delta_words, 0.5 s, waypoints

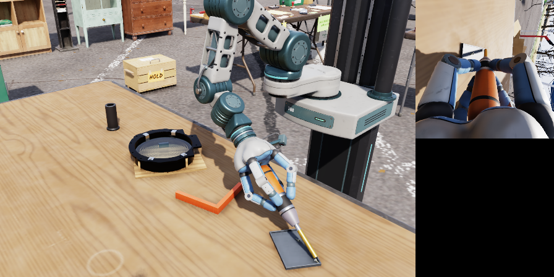R 164 508 703, 44 54 -72, -46 -55 -69, 27, tips 0 -23 156, 25 0 156, 0 23 157, -23 0 157. Base. Camera 1354, 0 45 89, 100 0 0

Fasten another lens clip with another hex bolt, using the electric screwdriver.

R right 1 down 1 near 2 tipaway 0 close 15t499527485i461496472m495460471r544496466 B500500500
